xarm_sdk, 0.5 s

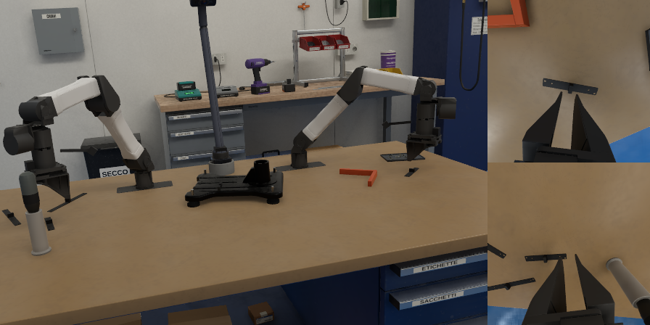R 360 -521 861, 3 -1 -100, 92 39 2, 22. L 310 625 816, 0 -2 -100, -62 78 -2, 22. Camera 1686 -300 1251, -94 22 -26, 24 97 -6
right.set_servo_cartesian([360.0, -521.1, 860.9, 178.9, 1.2, 112.8])
right.set_gripper_position(244)
left.set_servo_cartesian([310.3, 625.1, 816.1, -179.1, -0.5, -141.5])
left.set_gripper_position(249)

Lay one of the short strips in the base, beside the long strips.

right.set_servo_cartesian([309.1, -586.4, 825.2, 179.4, 0.4, 104.9])
left.set_servo_cartesian([310.3, 625.1, 816.2, -179.1, -0.5, -141.5])
